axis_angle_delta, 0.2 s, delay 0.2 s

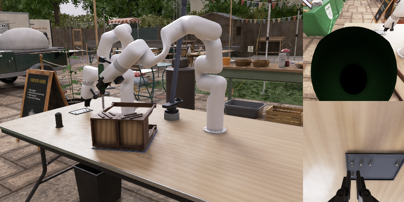R 156 -645 54, -1 -19 -98, 100 -7 0, 12. L 532 -54 308, 4 -78 -63, -100 -5 0, 29. Camera 1466 958 544, -77 -59 -23, -60 80 -3

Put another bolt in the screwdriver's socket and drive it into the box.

right rotation: -0.02 0.88 -0.47 0.1
left position: 0.0 0.1 -0.6; gripper: 0.0
